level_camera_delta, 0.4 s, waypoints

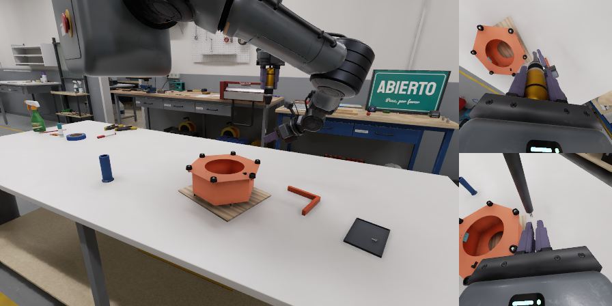R 163 260 917, -62 52 59, 68 0 73, 9. L 151 55 928, 0 100 -1, 98 0 18, 35. Base. Camera 1221, 1 33 94, 100 -2 0

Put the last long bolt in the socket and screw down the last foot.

R539511452461530518501 L478522433500528500465 B500500500
